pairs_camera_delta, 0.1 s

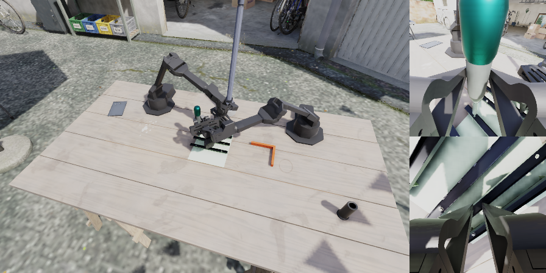R 89 -48 1256, 3 68 73, -55 -60 58, 13. L -37 -93 1123, -39 -46 80, 91 -32 26, 29. Camera 1683, -3 -68 -73

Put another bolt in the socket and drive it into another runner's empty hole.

R: position x=+0 y=+1 z=+2 rotation rx=+0.0 ry=+0.0 rz=+0.0 | L: position x=+1 y=+4 z=+4 rotation rx=-0.1 ry=-0.1 rz=+0.0 grip=-10
